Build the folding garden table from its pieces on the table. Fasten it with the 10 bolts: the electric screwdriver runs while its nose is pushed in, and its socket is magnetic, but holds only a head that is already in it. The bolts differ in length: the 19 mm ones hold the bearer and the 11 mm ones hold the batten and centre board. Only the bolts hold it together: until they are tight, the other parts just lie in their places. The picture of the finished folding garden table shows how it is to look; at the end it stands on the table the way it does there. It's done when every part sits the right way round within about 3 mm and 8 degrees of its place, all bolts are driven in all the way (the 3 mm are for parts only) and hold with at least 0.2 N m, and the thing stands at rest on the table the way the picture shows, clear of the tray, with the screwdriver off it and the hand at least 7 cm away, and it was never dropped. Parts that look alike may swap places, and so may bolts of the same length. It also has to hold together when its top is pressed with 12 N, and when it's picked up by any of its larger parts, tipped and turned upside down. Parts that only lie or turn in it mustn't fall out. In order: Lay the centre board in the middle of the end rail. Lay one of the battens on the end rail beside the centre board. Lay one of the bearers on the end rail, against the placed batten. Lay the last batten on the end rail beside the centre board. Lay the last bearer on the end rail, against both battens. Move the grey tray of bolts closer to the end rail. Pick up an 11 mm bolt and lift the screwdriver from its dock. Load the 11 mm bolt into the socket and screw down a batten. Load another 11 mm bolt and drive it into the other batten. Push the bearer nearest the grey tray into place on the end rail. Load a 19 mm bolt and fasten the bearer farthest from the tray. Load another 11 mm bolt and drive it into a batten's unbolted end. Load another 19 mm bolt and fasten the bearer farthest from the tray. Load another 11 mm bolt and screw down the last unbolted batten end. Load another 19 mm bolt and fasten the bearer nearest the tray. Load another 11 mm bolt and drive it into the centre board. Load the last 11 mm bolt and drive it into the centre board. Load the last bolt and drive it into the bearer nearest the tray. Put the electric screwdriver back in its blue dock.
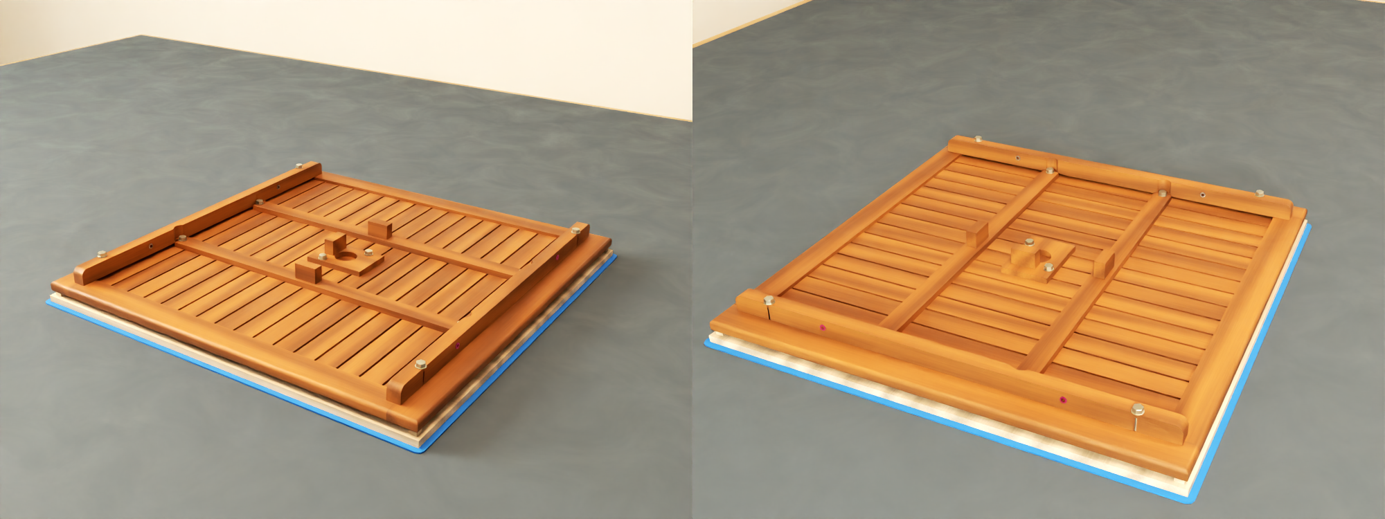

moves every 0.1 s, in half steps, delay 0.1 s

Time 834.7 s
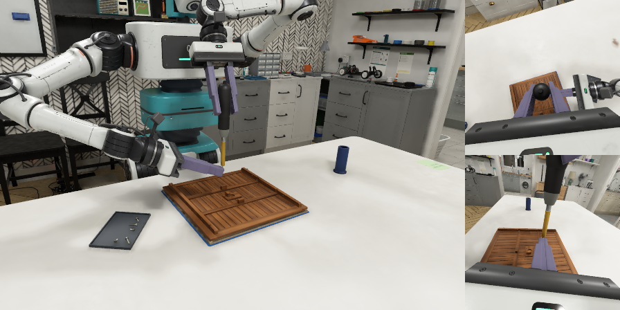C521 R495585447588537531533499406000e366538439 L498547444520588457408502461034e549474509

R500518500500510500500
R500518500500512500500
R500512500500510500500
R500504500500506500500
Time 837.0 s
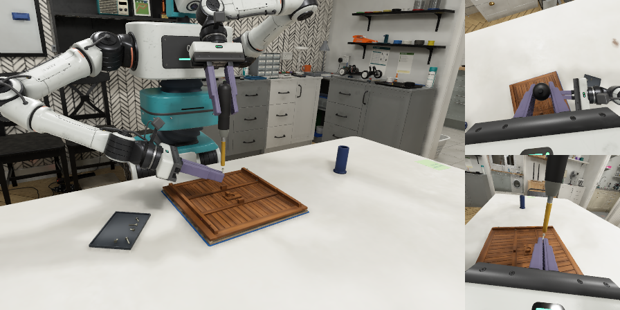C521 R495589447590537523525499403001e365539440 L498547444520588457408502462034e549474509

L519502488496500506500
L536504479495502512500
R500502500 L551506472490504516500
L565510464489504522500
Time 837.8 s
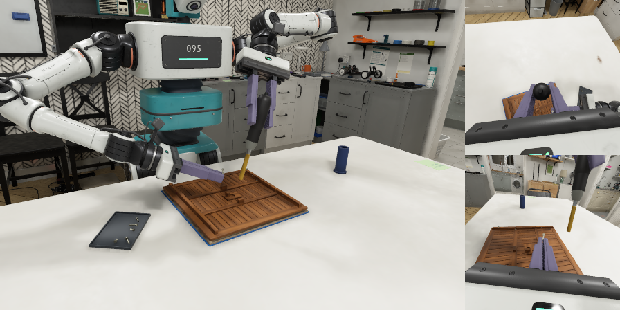C521 R495589447590537523525499403001e365539440 L520552432494584445409473468034e571489523

L573524507485510537500
L567528526486510539500
L558528542484508540500
L544530560486508539500
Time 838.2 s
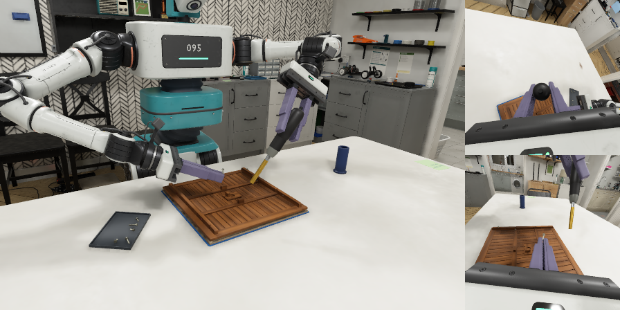C521 R495589447590537523525499403001e365539440 L535558434467571438420444479034e583506543

L533530573489510535500
L523524571490510530500
L513518565492508524500
L504512547494508519500e493538548
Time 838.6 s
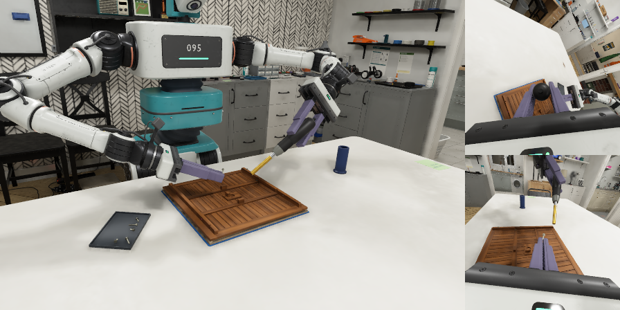C521 R495589447590537523525499403001e365539440 L541564448448556435434425488034e586520565

L502508530497506513500e490546530
L502506517
hold
L498498501498500501500
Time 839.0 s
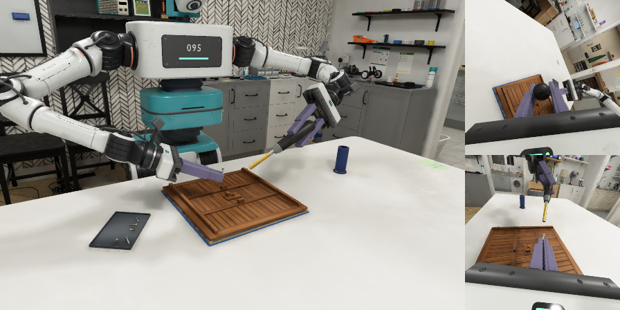C521 R495589447590537523525499403001e365539440 L542566456441549436442419492034e585527573

L499498498
hold
hold
hold
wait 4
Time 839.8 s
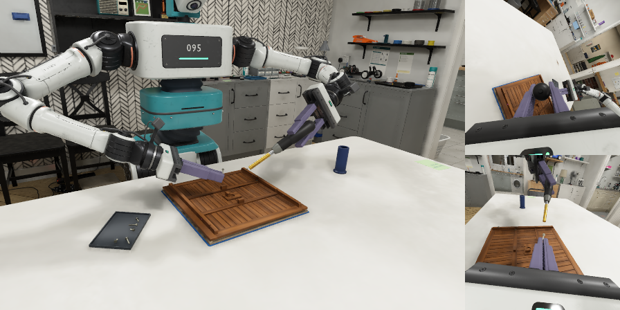C521 R495589447590537523525499403001e365539440 L542566455441549436442419493034e585527573

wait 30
L495496498501498497500
L485492497504498494500
L472486494506498486500
L457480491511496477500
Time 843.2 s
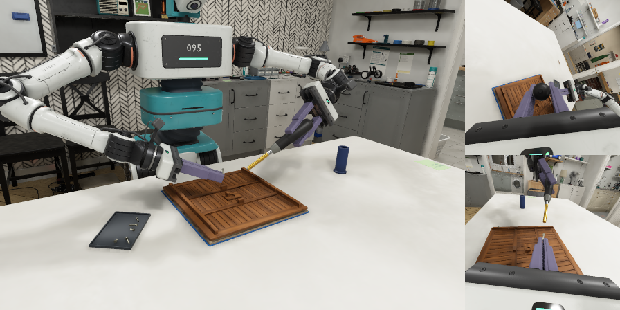C521 R495589447590537523525499403001e365539440 L540565455443552436439422490034e585526572

L442472487513494469500
L428468483513492464500
L425464480515490463500
L427460481515490463500
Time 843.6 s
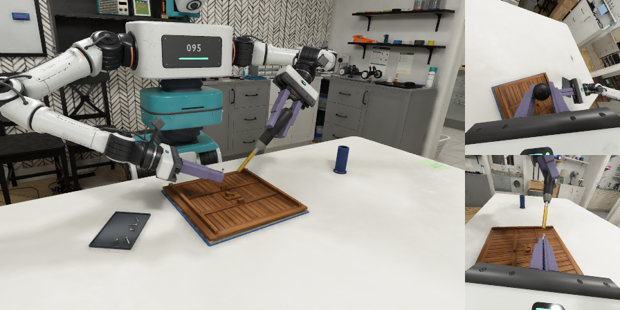C521 R495589447590537523525499403001e365539440 L527560452463571440421442480034e586519561

L429460480514490461500
L429460480514490461500
L431458479514492461500
L434460480515492463500
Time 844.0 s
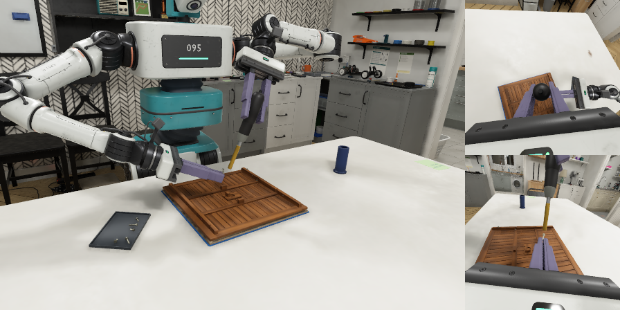C521 R495589447590537523525499403001e365539440 L514552448488583446410467470034e579505531

L440468484512492467500
L448478486510494472500
L461492491508496480500
L477502494504498487500
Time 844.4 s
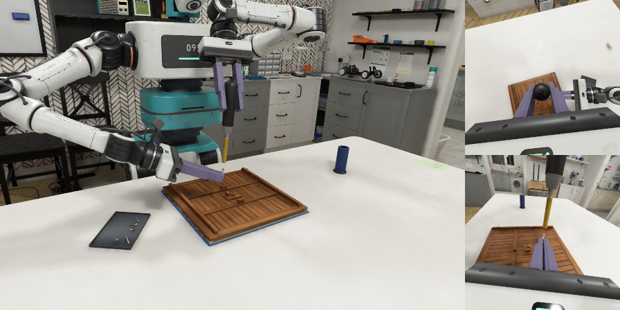C521 R495589447590537523525499403001e365539440 L500545445516588456408498462034e559489508

L490510498
L497510499
L498506501
L500502500500500500500
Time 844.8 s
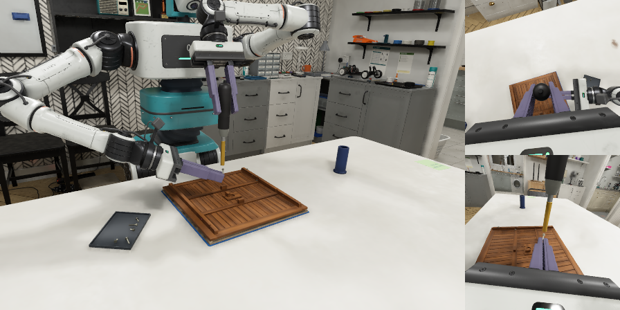C521 R495589447590537523525499403001e365539440 L498547444520588457408502461034e553488504

hold
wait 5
R500498500
hold
hold
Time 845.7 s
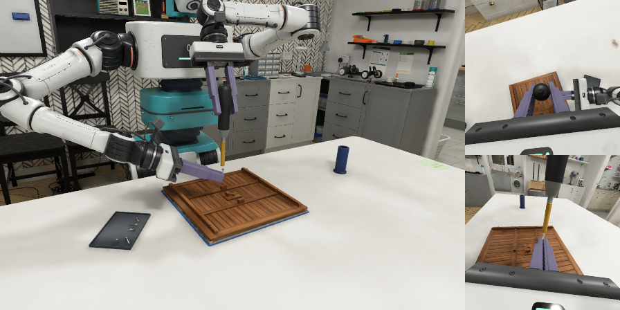C521 R495589447590537523525499403001e365539440 L498547444520588457408502461034e553488504

hold
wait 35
R498498501500504500500
R498494501500512500500
R498490501500514500500 L499498503
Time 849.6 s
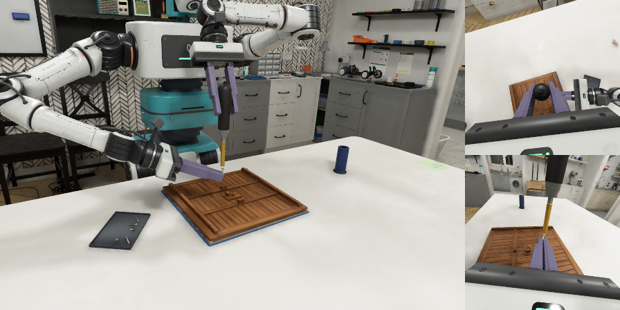C521 R495589447590537522524499403001e365539440 L498547444520588457408502461034e553488504

R500490500500508500500
R500494500
R502496499
hold
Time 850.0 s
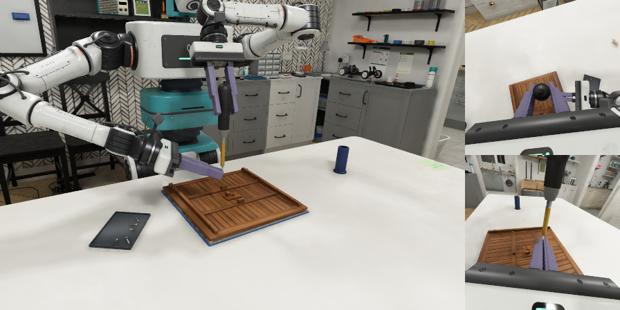C521 R495587447592537516517499401001e363536440 L498547444520588457408502461034e553488504

R501498502 L500498500
R499498503
R496496502
hold
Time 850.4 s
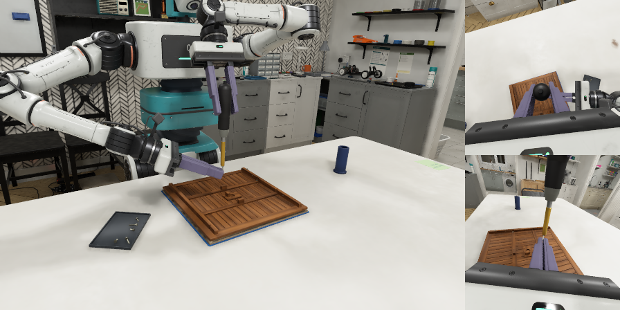C521 R495587447592537516517499401001e364536440 L498547444520588457408502461034e553488504

R500498500
R502498499500498500500
R502498499500490500500
R502498499499484498500
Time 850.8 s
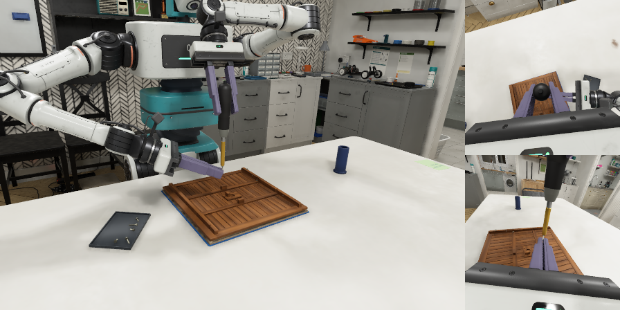C521 R495586447591537516518499402001e363535440 L498547444520588457408502461034e553488504

R502498499499482498500
R500498500500482500500
R500498500500482500500
R500496500500486500500
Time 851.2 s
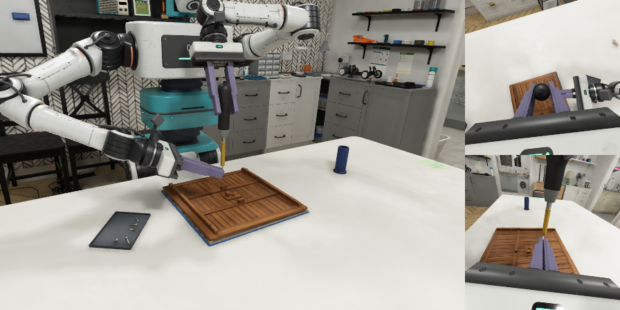C521 R495586447588537530533499406001e366538439 L498547444520588457408502461034e553488504

hold
hold
L498500501500500500500
hold
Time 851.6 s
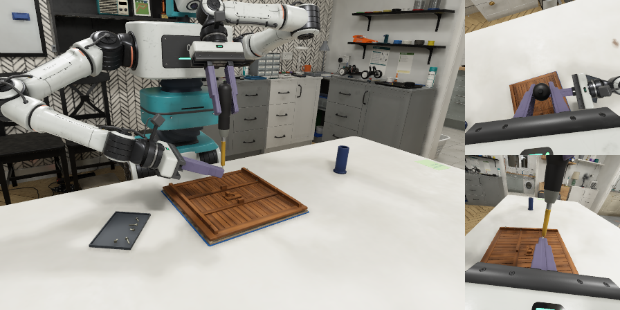C521 R495586447587537534537499407000e367539438 L498547444520588457408502461034e552488504

hold
hold
hold
hold
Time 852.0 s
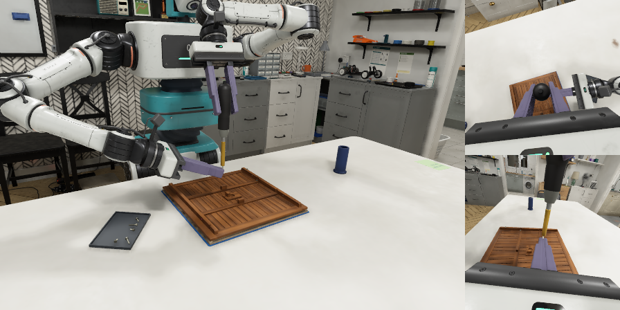C521 R495586447587537534537499407000e367539438 L498547444520588457408502461034e552488504

hold
hold
hold
hold
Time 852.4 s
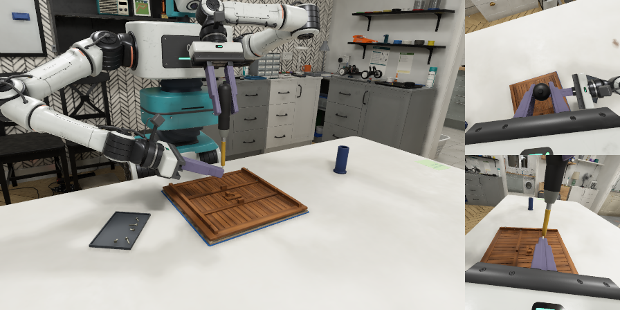C521 R495586447587537534537499407000e367539438 L498547444520588457408502461034e552488504

hold
hold
hold
R500500500
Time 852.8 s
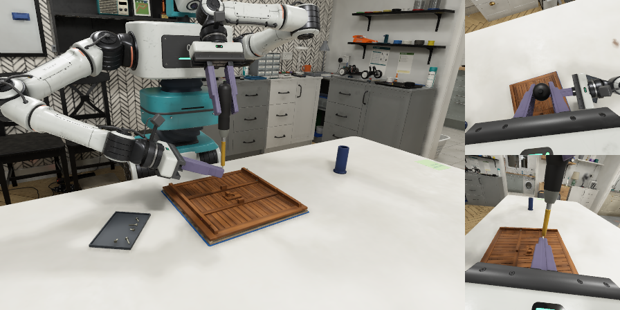C521 R495586447587537534537499407000e367539438 L498547444520588457408502461034e552488504

hold
hold
hold
hold
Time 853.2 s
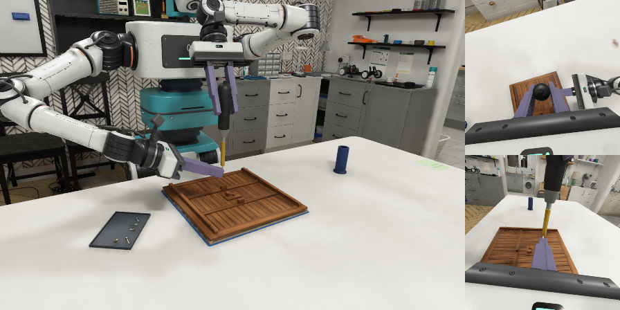C521 R495586447587537534537499407000e367539438 L498547444520588457408502461034e552488504

hold
hold
hold
hold
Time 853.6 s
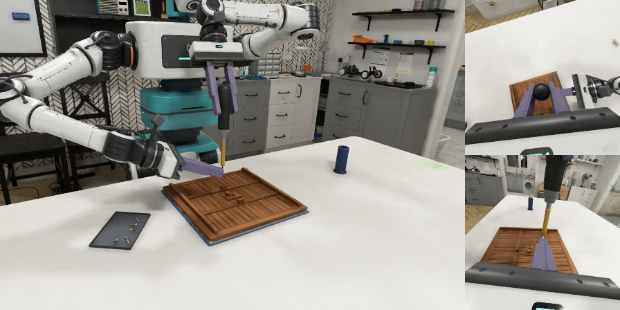C521 R495586447587537534537499407000e367539439 L498547444520588457408502461034e552488504

hold
hold
hold
hold
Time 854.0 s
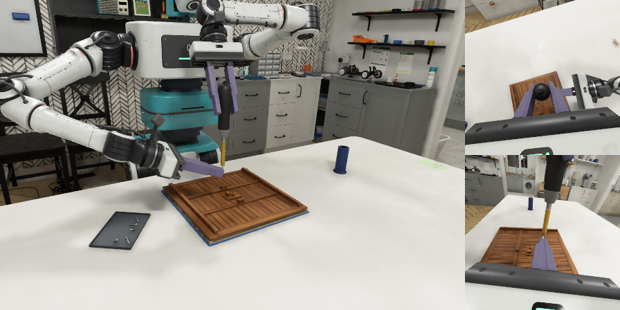C521 R495586447587537534537499407000e367539438 L498547444520588457408502461034e552488504

hold
hold
hold
hold
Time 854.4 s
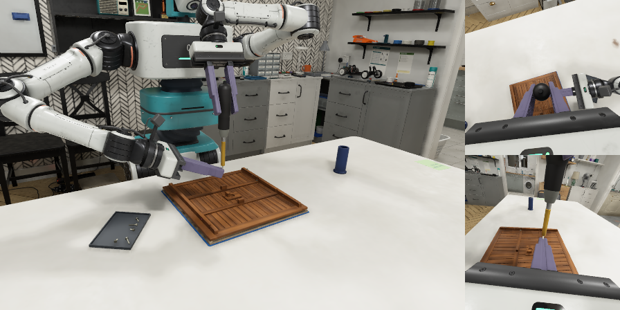C521 R495586447587537534537499407000e367539438 L498547444520588457408503461034e552488504

hold
hold
hold
hold
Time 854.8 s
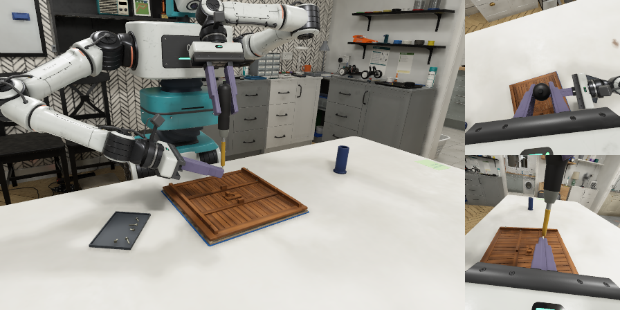C521 R495586447587537534537499407000e367539438 L498547444520588457408502461034e552488504

hold
hold
hold
R500500500500500500514
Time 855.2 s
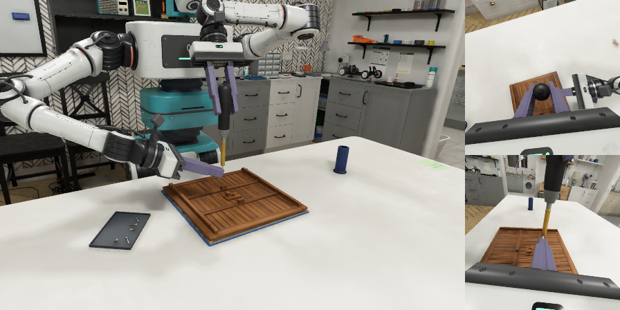C521 R495586447587537534537499407000e367539438 L498547444520588457408502461034e552488504

R500502500
R500502500
R500502500
hold
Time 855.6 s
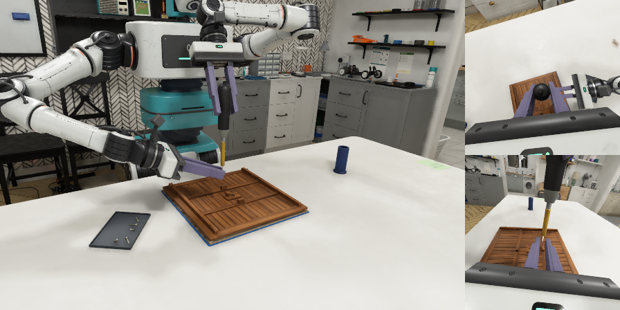C521 R495586447587537534537499407014e367539438 L498547444520588457408502461034e552488504

R495500498
R489498497
R480496492502502504500
R471494488505504506500
